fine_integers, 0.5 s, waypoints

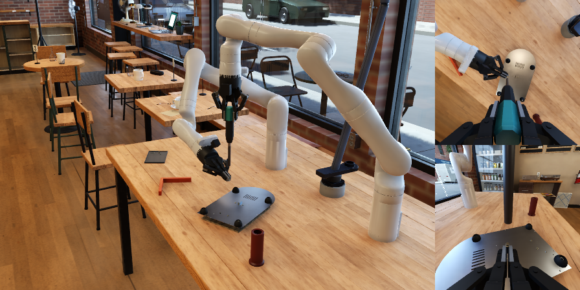R 433 -112 879, -16 92 -35, 98 18 0, 2. L 429 -88 1127, 0 0 -100, -68 73 0, 27. Camera 1146 1254 1576, -42 -84 -35, -90 44 0
43280,-11228,87940,-13150,-15701,-9075,164,42930,-8848,112651,11499,-29201,-7,2731

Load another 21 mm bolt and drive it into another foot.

43271,-11234,87941,-13148,-15699,-9074,0,42787,-8796,109949,11626,-29153,-12,1746
